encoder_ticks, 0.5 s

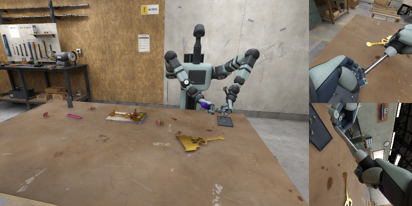R joints 126 7 28 101 -9 25 -66, 600 12 95, 53 7 -84, 47 81 36, 0, tips 30 54 86, 17 30 59, 4 30 59, -8 26 54. L joints 135 30 19 123 1 15 31, 498 106 70, 5 -78 -62, -85 -36 38, 0, tips 15 -32 90, 16 -42 91, 5 -38 52, -9 -36 47. Torso joints 604. Base. Camera 1568 -277 526, -94 -6 -34, -6 100 0
3479,2125,2363,3196,1945,2335,1302,0,30,54,86,17,30,59,4,30,59,-8,26,54,3583,2390,2262,3445,2061,2217,2400,0,15,-32,90,16,-42,91,5,-38,52,-9,-36,47,604,0,0,2048

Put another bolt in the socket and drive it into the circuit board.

3531,2051,2417,3149,2196,2157,1497,0,29,55,85,18,38,47,5,36,45,-8,37,43,3581,2390,2262,3444,2060,2219,2400,0,17,-44,84,19,-31,82,5,-38,52,-9,-36,47,605,0,0,2048
